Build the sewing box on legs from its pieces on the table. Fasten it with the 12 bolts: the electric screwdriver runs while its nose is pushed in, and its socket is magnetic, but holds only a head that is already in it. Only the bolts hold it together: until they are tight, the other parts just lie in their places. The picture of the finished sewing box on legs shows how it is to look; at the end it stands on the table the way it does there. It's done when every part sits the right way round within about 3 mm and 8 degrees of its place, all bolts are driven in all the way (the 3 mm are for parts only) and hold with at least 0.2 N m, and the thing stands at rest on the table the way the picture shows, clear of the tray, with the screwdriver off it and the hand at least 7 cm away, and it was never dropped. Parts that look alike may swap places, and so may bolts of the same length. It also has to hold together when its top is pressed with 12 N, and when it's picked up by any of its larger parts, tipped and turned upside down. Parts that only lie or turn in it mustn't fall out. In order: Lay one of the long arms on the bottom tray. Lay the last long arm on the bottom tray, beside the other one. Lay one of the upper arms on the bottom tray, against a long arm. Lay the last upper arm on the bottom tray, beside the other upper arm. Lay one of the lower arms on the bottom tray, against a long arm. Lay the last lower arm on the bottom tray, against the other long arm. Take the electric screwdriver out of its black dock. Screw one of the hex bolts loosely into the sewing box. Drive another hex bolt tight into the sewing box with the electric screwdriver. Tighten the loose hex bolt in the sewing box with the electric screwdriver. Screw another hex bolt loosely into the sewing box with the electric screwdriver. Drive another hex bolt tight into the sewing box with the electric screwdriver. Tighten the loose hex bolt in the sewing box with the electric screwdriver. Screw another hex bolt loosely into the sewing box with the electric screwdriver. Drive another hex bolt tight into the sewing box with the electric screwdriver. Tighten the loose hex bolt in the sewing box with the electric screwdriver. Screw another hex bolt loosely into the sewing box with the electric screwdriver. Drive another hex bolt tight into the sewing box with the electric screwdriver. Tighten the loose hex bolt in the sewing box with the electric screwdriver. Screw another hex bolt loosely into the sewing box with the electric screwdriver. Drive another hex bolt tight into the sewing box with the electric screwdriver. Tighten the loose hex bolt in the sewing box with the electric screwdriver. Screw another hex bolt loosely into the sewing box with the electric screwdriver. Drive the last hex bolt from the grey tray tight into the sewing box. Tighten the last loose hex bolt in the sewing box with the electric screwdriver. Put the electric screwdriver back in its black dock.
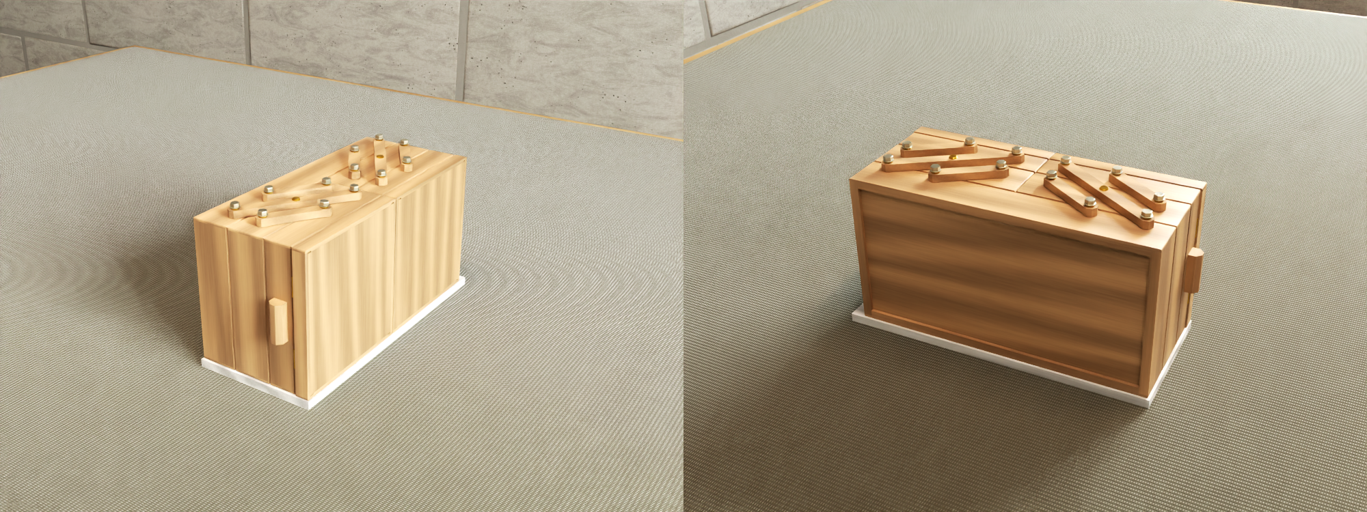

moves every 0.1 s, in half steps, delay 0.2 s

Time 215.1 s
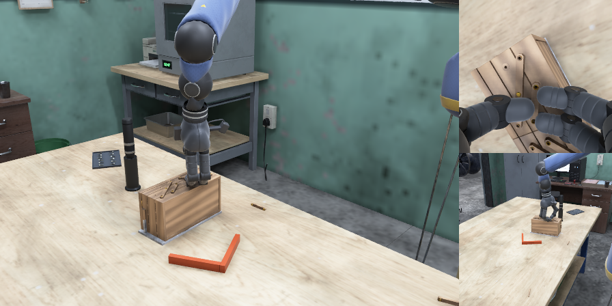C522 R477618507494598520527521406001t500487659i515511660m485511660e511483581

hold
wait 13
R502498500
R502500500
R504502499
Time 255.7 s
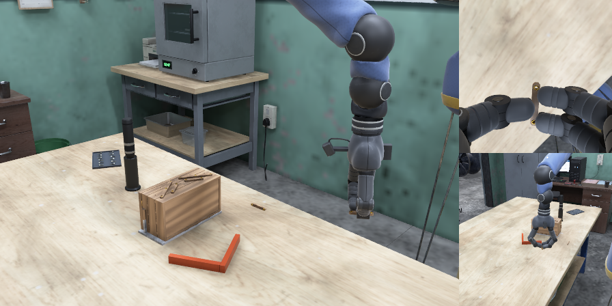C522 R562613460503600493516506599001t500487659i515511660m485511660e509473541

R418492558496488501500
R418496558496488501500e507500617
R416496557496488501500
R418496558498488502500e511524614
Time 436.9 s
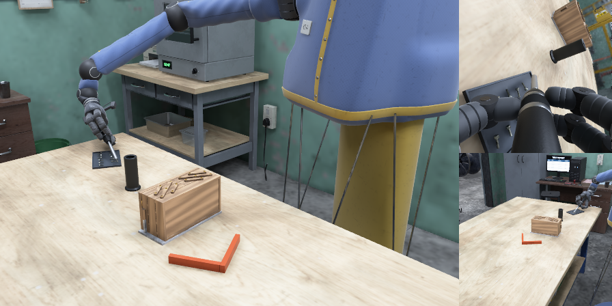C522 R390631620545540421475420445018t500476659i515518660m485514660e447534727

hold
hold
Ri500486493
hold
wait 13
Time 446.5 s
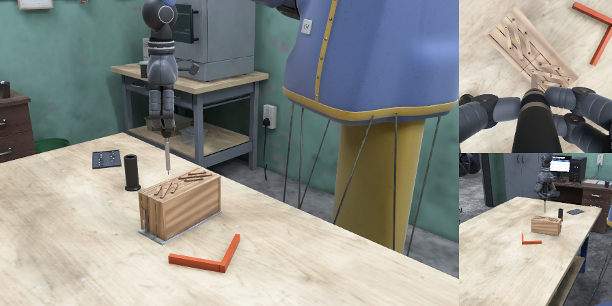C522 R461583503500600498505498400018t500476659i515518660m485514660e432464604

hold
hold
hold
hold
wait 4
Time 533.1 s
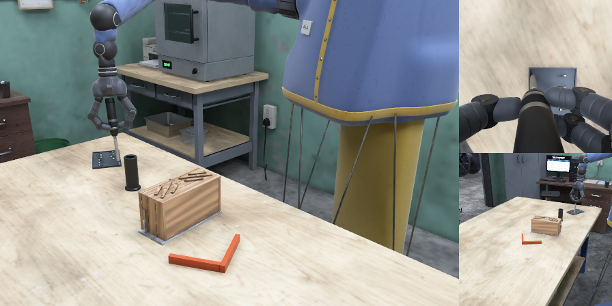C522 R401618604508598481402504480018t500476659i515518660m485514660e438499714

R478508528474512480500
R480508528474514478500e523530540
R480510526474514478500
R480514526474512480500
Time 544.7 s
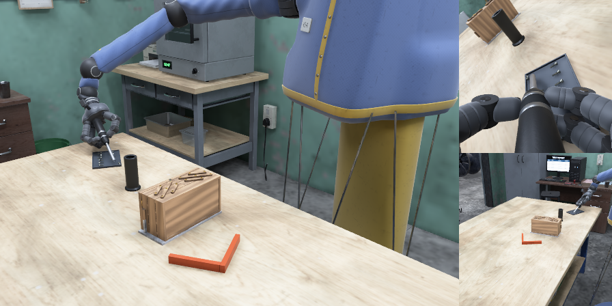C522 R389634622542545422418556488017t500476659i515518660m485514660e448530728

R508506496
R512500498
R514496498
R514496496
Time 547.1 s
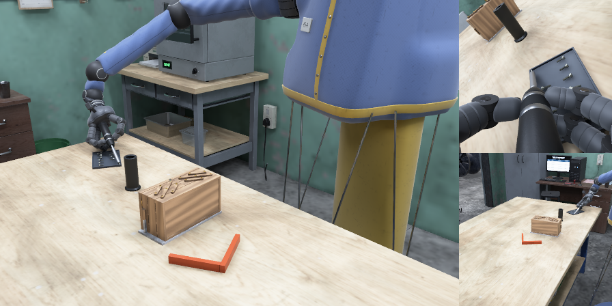C522 R392636621542545421418556488017t500476658i515519659m485514660e450531730

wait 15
Ri500487494
hold
hold
hold
hold
hold
hold
hold
hold
Rt500512495
hold
hold
hold
hold
hold
hold
hold
hold
hold
Rm500490493
hold
R504496498496496508500
R504496496490490518500
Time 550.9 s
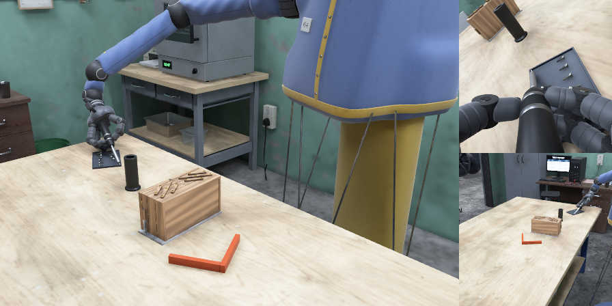C522 R392636621542545421418556488017t500476659i515519660m485514660e449531729

R504496496488486526500
R502496496486486528500
R502496498486486528500
R504496498486484528500
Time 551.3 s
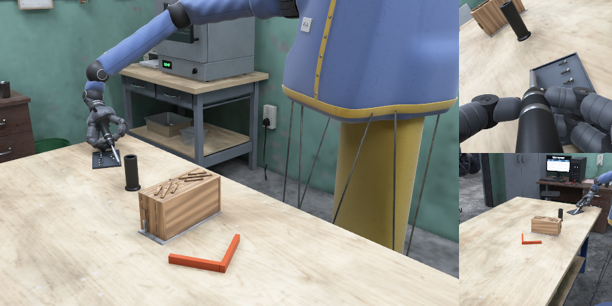C522 R392636621542545421412542478017t500476659i515519660m485514660e450531730

R504496498486484530500
R502496496486486530500
R504496498484486528500
R504496498484484528500
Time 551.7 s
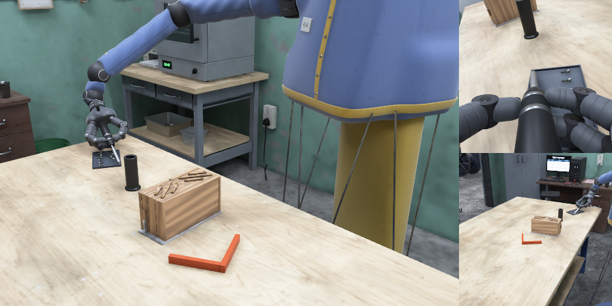C522 R392636621541544420409520464018t500476659i515519659m485514660e450530730

R502498498486484528500
R502496496486484528500
R504496498486486528500
R504496498486486528500t500513494
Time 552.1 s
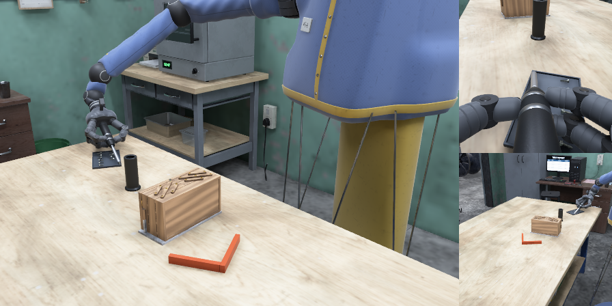C522 R392636621541542419413492452018t500476659i515519659m485514660e449529730

R504496498486484528500
R504496496486484528500
R502498496486486528500
R504498498486486528500m500490494
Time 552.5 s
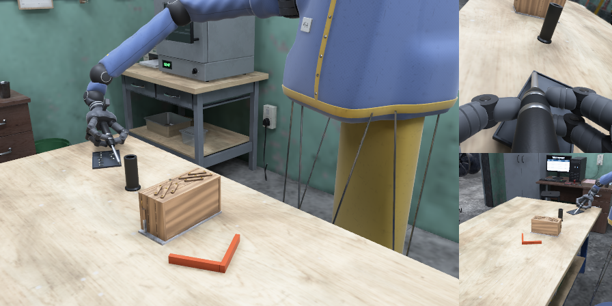C522 R392635621541541419423469445018t500476659i515518659m485514660e449528730

R504496498484484528500
R504496498484484530500
R502496498486486530500
R504496498486486528500
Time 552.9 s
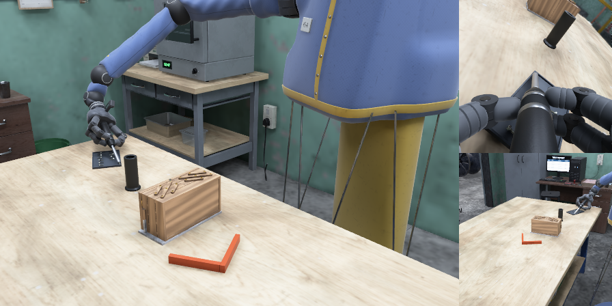C522 R392636621542540418436449443018t500475659i515518659m485513660e449527729

R504496496486484528500
R504498498486484528500
R504496496486484528500
R504496498486484528500
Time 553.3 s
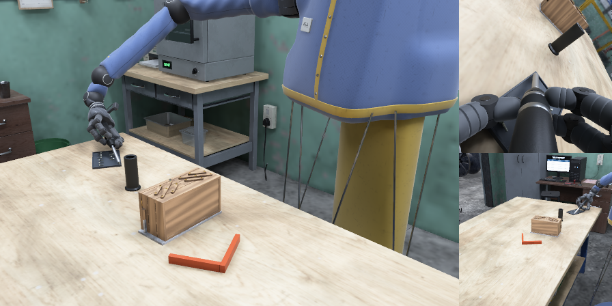C522 R392635621542539418455431444018t500475659i515518659m485513660e448526729

R504496498490488520500i500488495
hold
R502500496498498502500
Rt500513493
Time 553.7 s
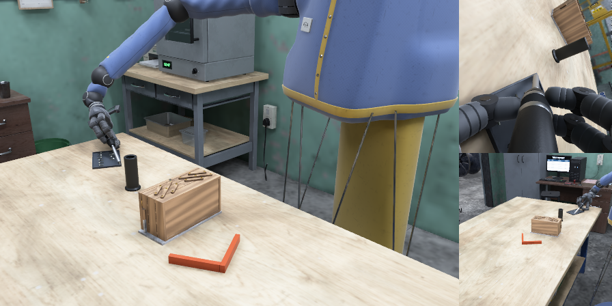C522 R393635621543539419472420447018t500475659i515518660m485514660e447525728

hold
R502500496e520600502
hold
Rt500513493m500490495
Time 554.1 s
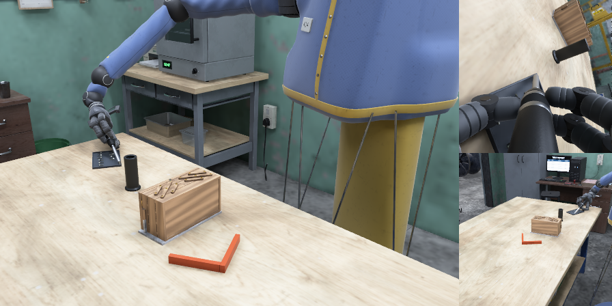C522 R392635621543539419473420447018t500476659i515519660m485514660e448528728

hold
hold
hold
R506500498500500500500
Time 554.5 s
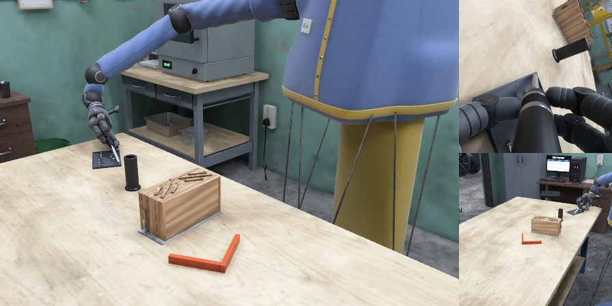C522 R392635621543539419473419447018t500476659i515519660m485514660e450536729

R504498500
R500494502
R496488504
R492482502
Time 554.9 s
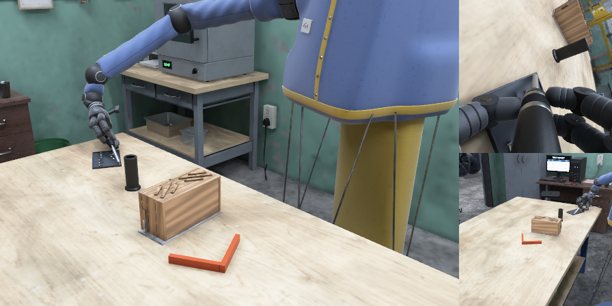C522 R392635621543539418473419447018t500476659i515519660m485514660e450536729

R490478496502500502500
R490476490504498504500
R496484492504498502500
hold
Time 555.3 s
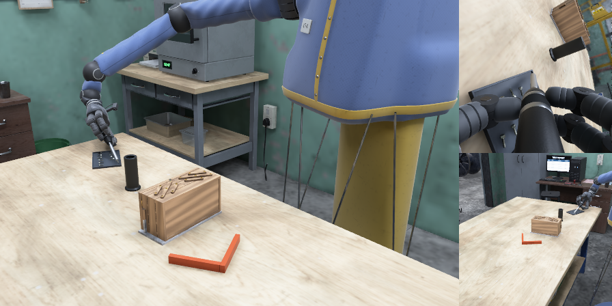C522 R389631620543540419474420446017t500476659i515519660m485514660e449534728

R502496500
hold
hold
hold
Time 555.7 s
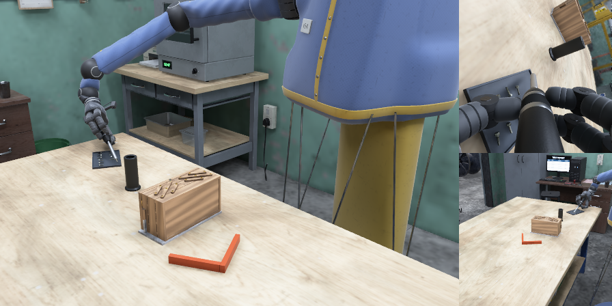C522 R389631620543541419474420446017t500476659i515519660m485514660e449534728

hold
hold
hold
hold
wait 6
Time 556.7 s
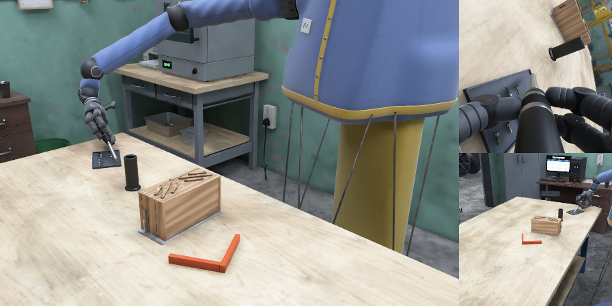C522 R389631620543541419474420446017t500476659i515519660m485514660e449534728

hold
hold
hold
hold
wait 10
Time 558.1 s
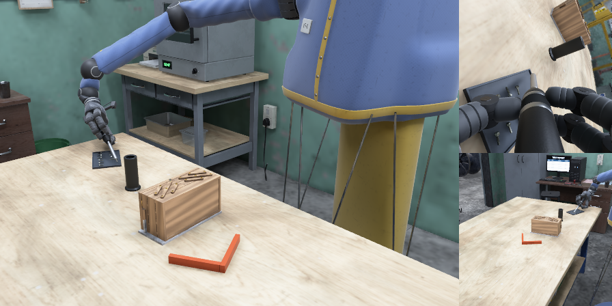C522 R389631620543541419474420446017t500476659i515519660m485514660e449534728

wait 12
Rm500490494
hold
hold
hold
hold
hold
hold
hold
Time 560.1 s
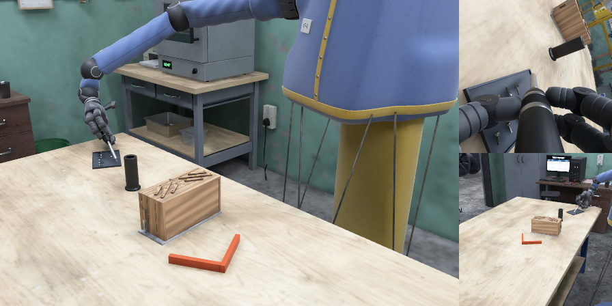C522 R389631620543541419474420446017t500476659i515519660m485514660e449534728

hold
hold
hold
hold
hold
hold
hold
hold
hold
hold
hold
hold
hold
Ri500487494
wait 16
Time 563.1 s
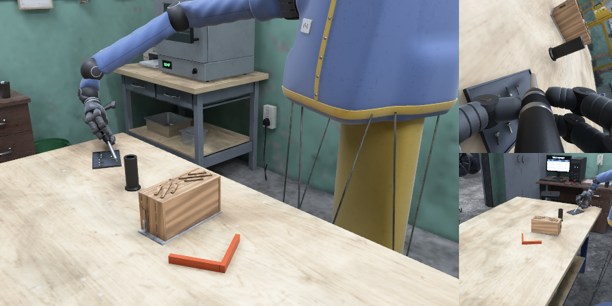C522 R389631620543541419474420446017t500476659i515519660m485514660e449534728

hold
hold
hold
hold
Rt500512494
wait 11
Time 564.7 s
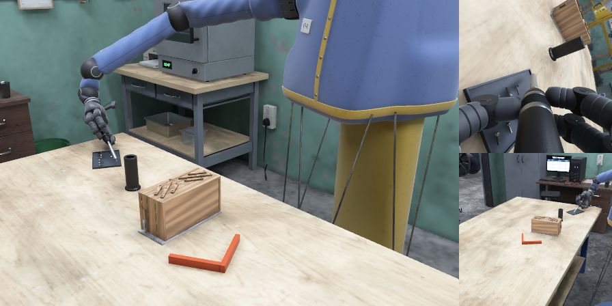C522 R389631620543541419474420446017t500476659i515519660m485514660e449534728

hold
hold
hold
hold
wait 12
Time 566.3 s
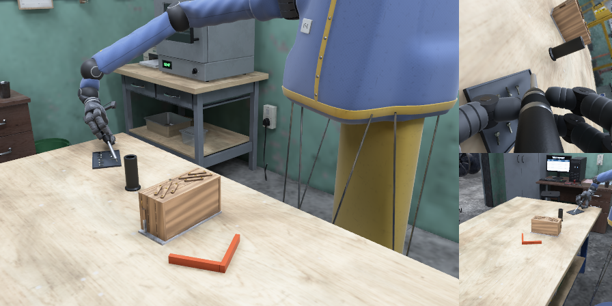C522 R389631620543541419474420446017t500476659i515519660m485514660e449534728

hold
hold
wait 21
R502490498
R504466496504502504500
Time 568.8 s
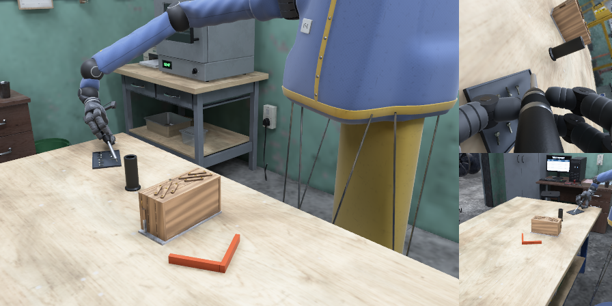C522 R389631620543541419474420446017t500476659i515519660m485514660e449534728

R504440496510502506500
R508414496514500506500
R508400492514498506500
R510394486514498508500e506448514
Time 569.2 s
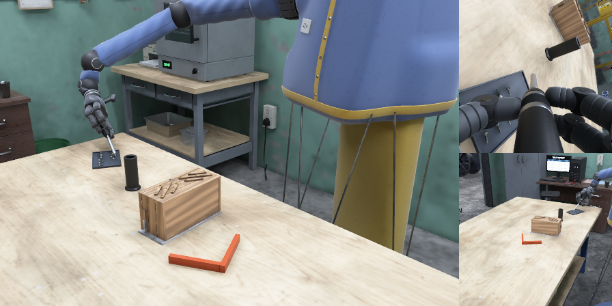C522 R390618619541548422477423441017t500476659i515519660m485514660e451528733

R512394480516500510500
R519400466518500510500
R527412450520500508500
R533428430520498508500
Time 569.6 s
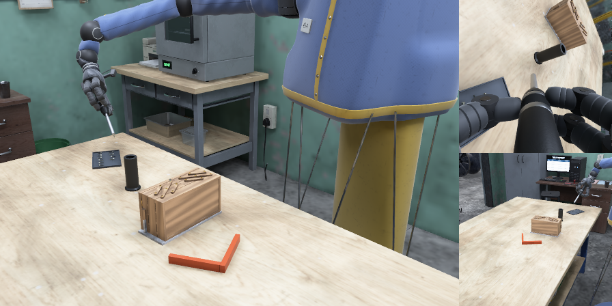C522 R392599615537558428481428433017t500476659i515519660m485513660e454518737

R539446421518498510500e476476474
R545460413516500510500
R549472413516500508500
R549480411516500508500e465490455
